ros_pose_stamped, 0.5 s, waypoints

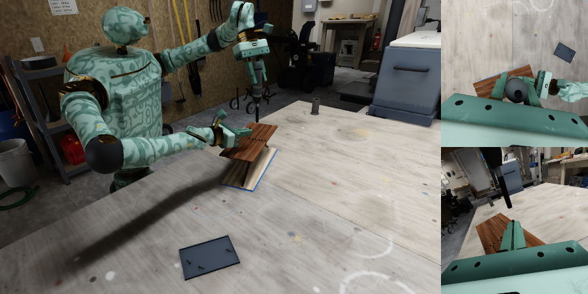R 587 -22 191, 64 74 -18, 75 -66 -3, 2. L 619 8 373, 31 -26 -91, -64 -77 0, 31. Base. Camera 782 -847 601, -30 82 -48, 95 31 -6
right_pose: {position: {x: 0.5867, y: -0.0219, z: 0.1906}, orientation: {x: -0.704, y: -0.307, z: -0.577, w: 0.276}}
right_gripper: {position: 0.0017}
left_pose: {position: {x: 0.6187, y: 0.0080, z: 0.3725}, orientation: {x: 0.920, y: -0.332, z: 0.196, w: 0.070}}
left_gripper: {position: 0.0311}
base: {forward: 0.0000, left: 0.0000, turn_left: 0.000}

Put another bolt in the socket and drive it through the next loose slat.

right_pose: {position: {x: 0.6061, y: 0.0056, z: 0.1923}, orientation: {x: -0.689, y: -0.324, z: -0.588, w: 0.275}}
right_gripper: {position: 0.0000}
left_pose: {position: {x: 0.6183, y: 0.0081, z: 0.3735}, orientation: {x: 0.920, y: -0.332, z: 0.196, w: 0.070}}
left_gripper: {position: 0.0000}
